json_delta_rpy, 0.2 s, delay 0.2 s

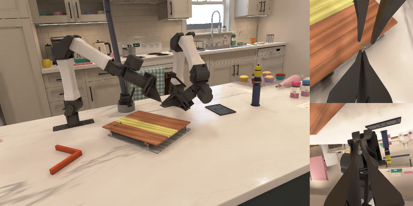R 267 89 116, 30 81 -50, -94 35 0, 14. L 277 113 97, -29 -77 -57, -94 35 0, 2. Camera 1169 -317 412, -88 38 -30, 41 91 -7

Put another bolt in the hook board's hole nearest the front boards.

{"right": {"position": {"x": 1.4, "y": 2.7, "z": 2.0}, "rotation": {"roll": 0.9, "pitch": -0.3, "yaw": -0.1}}, "left": {"grip": 0.00}}
